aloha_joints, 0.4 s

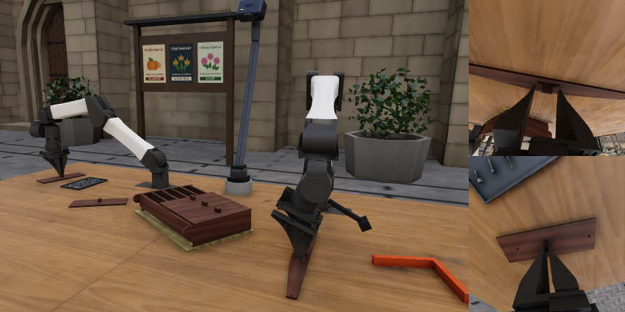R joints -84 55 47 79 90 21, 126 -742 24, 0 0 -100, 97 -26 0, 6. L joints -6 23 99 61 68 -95, 417 317 22, 0 -37 -93, 100 2 0, 42. Camera 1119 433 368, -91 -37 -19, -38 93 1
[-0.109, 0.399, 1.725, 1.057, 1.192, -1.666, 0.56, -1.459, 0.953, 0.817, 1.370, 1.570, 0.372, 0.09]

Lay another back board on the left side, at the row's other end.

[-0.109, 0.399, 1.725, 1.057, 1.192, -1.666, 0.56, -1.408, 0.795, 0.930, 1.336, 1.574, 0.359, 0.02]
